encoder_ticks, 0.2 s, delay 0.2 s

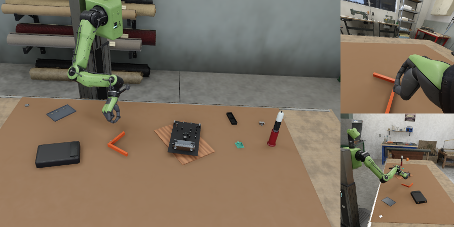R joints 9 42 96 -87 102, 504 -519 882, 40 -8 -91, -7 -100 6, 0, tips 18 39 106, 19 51 108, 7 45 63, -11 43 56. Torso joints 702. Base. Camera 1384 -1539 1953, -38 70 -60, 86 50 4
2152,2530,3141,1061,3206,0,18,39,106,19,51,108,7,45,63,-11,43,56,702,0,0,2048

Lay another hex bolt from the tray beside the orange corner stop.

2153,2531,3142,1060,3206,0,19,46,102,20,46,106,7,45,63,-11,43,56,672,0,0,2048
